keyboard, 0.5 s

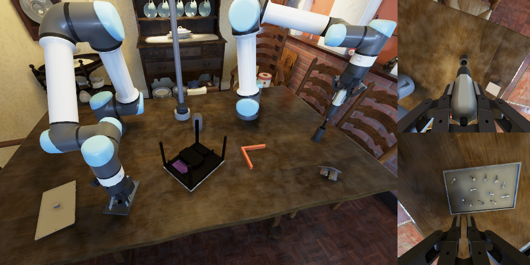R -277 629 339, 0 100 0, 18 0 98, 9. L 650 412 726, -1 100 0, 49 0 -87, 32. Camera 1446, 0 66 76, 100 0 0

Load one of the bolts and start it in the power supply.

L> r28 w1 x10
